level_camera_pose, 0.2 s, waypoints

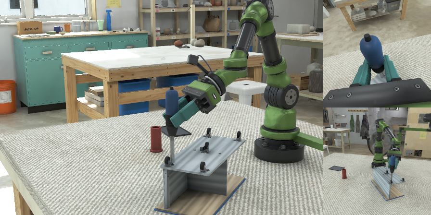R 23 293 1117, -77 53 -37, -43 0 90, 33. Camera 540, 0 23 97, 100 2 0
R506573529423553463457500590033

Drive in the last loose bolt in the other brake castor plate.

R506574529424553463457500590000
